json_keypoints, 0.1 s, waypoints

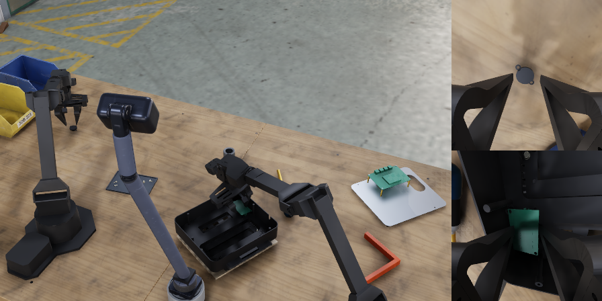R 327 -12 52, 20 -10 -97, -85 47 -23, 32. L 494 750 38, 0 -1 -100, -46 89 -1, 37. Camera -810 -521 1282, 70 34 -63, 42 -91 -2
{"right": {"points": [302.9, -0.3, 169.4, 349.7, -24.4, 58.4, 305.1, 0.2, 46.6]}, "left": {"points": [493.9, 750.8, 158.1, 480.6, 774.9, 37.9, 506.6, 724.6, 38.3]}}

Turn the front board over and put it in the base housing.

{"right": {"points": [302.3, 0.3, 173.2, 348.3, -23.8, 61.9, 303.6, 1.0, 50.3]}, "left": {"points": [493.4, 750.8, 159.2, 481.0, 774.8, 38.9, 506.8, 724.6, 39.5]}}
